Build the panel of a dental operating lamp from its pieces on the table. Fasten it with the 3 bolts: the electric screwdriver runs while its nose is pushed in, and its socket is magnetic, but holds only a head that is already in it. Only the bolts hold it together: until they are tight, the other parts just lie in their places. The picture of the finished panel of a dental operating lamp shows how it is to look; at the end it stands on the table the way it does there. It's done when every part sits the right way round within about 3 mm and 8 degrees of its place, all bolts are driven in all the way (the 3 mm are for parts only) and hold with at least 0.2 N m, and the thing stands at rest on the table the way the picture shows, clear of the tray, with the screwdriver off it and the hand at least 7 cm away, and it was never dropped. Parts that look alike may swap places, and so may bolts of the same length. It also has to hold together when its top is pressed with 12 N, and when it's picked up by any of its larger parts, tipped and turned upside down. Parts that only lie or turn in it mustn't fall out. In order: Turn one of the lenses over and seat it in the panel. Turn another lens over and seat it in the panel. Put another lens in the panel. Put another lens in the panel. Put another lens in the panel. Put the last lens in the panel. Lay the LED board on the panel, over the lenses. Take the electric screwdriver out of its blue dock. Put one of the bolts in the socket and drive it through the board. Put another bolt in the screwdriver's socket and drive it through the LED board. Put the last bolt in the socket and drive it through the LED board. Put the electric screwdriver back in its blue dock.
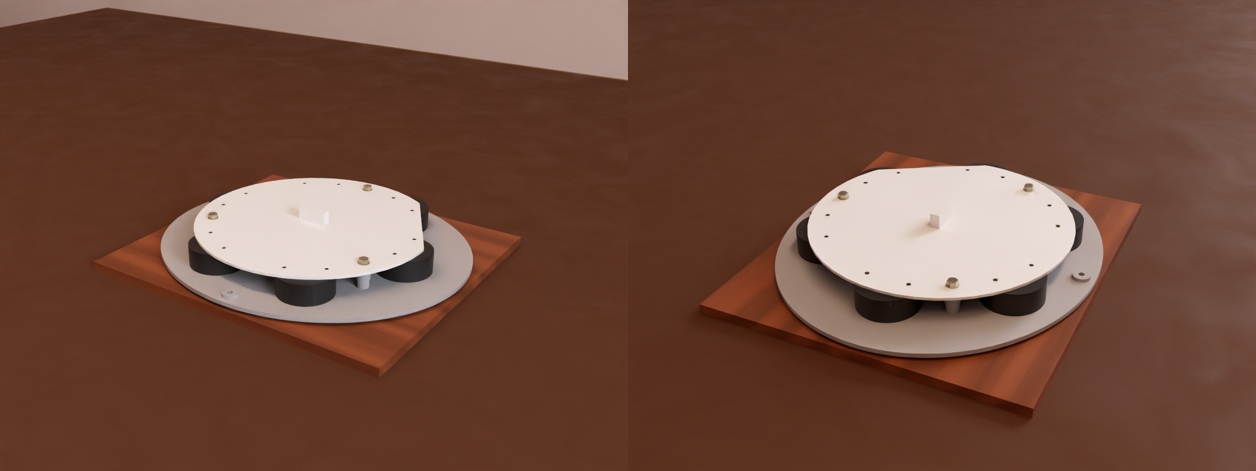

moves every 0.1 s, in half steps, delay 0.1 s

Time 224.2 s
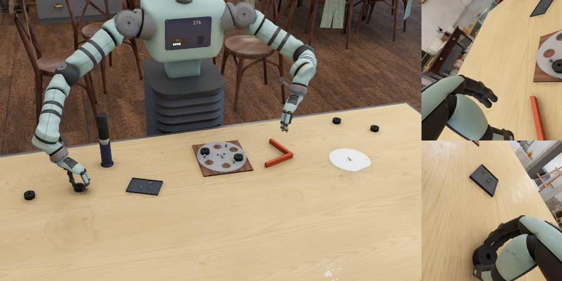C532 R391758586500600501591501460030t513518604i520560605m505561605e372687661 L574722633500600499540501592046t513490605i520432606m505431606e601692724

hold
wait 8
Rt499508498
hold
R501494502
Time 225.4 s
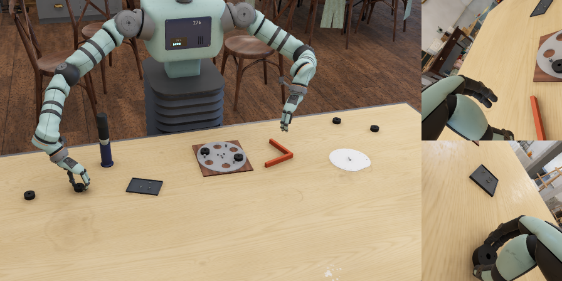C532 R391758586500600501591501460030t513518604i520560605m505561605e372687661 L574722633500600499540501592046t513490605i520432606m505431606e601692724

R501486502t500508499
R499476503
R500462504t501508499
R507450507500498500500
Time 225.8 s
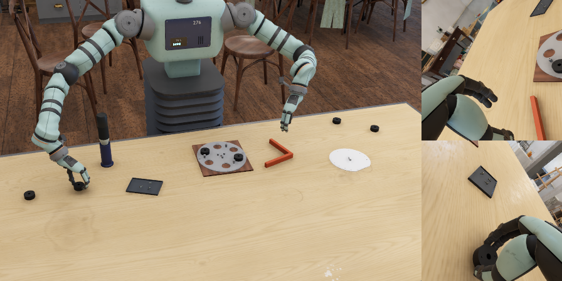C532 R391756586500600501591501460030t512518604i520560605m505561605e371686661 L574722633500600499540501592046t513490605i520432606m505431606e601692724

R523442514500492500500
R537438522502486499500
R555438532502478499500e480462505
R568440538501474497500
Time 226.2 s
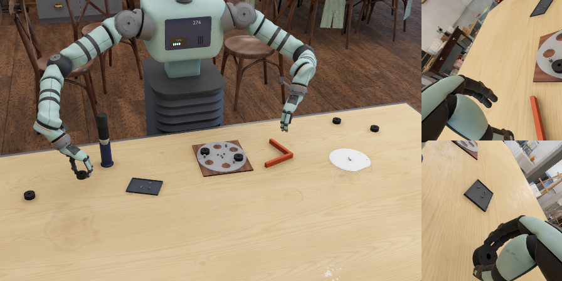C532 R396745589499600501594501465030t512518604i520560605m505561605e365679664 L574722633500600499540501592046t513490605i520432606m505431606e601692724

R572442540501472497500
R572442540502472499500
R573444542502472499500
R576446543502470496500
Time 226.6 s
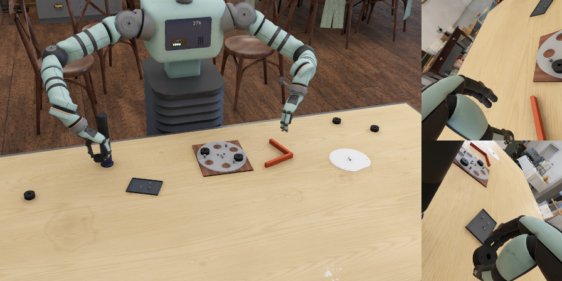C532 R411732597499600501599501485030t512518604i520560605m505561605e362672665 L574722633500600499540501592046t513490605i520432606m505431606e601692724

R577450542502470496500
R578456543502472499500
R581468547502472499500
R584480549502470499500
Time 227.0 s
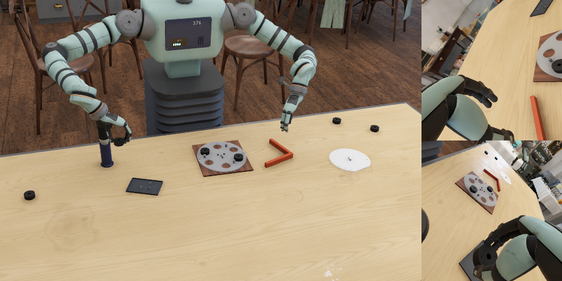C532 R428722606499600501600501506030t512518604i520560605m505561605e364669662 L574722633500600499540501592046t513490605i520432606m505431606e601692724

R584490549502470499500
R586496548502472499500e539516464
R588498547502472499500
R586496548502472499500
